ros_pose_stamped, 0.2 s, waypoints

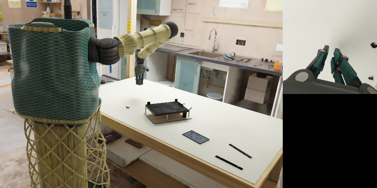R 788 -286 148, 0 -1 -100, -89 45 0, 18. Base. Camera -1295 -640 800, 93 15 -34, 17 -98 4
pose: {position: {x: 0.7879, y: -0.2863, z: 0.1476}, orientation: {x: 0.523, y: -0.852, z: 0.002, w: 0.004}}
gripper: {position: 0.0180}
base: {forward: 0.0000, left: 0.0000, turn_left: 0.000}

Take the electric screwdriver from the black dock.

pose: {position: {x: 0.7815, y: -0.3028, z: 0.1482}, orientation: {x: 0.516, y: -0.857, z: 0.002, w: 0.004}}
base: {forward: -0.0001, left: 0.0000, turn_left: 0.079}
